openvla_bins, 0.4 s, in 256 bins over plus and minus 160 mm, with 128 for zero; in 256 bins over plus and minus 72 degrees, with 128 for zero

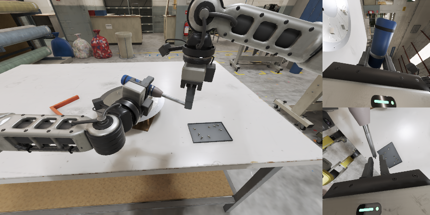R 81 -15 371, -1 79 62, 30 -59 75, 18. L -40 -70 404, 31 -58 75, 23 -72 -65, 34. Base. Head -4 38. Camera 389, 0 -79 -62

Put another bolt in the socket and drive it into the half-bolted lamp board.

130 129 128 128 129 129 41 127 127 129 128 128 128 0 128 128 128 128 128
